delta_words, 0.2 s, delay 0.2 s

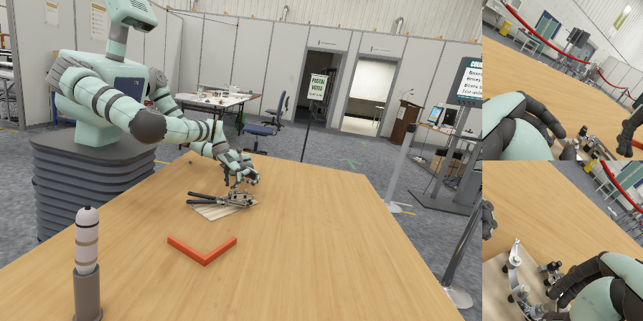R 15 381 904, 0 100 0, 80 1 -60, 13, tips 12 26 105, 20 52 105, 6 53 105. L 69 396 982, -45 18 -88, -89 0 45, 5, tips 15 -27 91, 15 -52 92, 6 -36 62. Base. Camera 449, 4 30 95, 99 -14 0

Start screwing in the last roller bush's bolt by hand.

R right 3 down 1 near 2 ccw 3 close 1t500501500i500500500m500500500 L open 1t500500500i500500500m500500500 B500500500
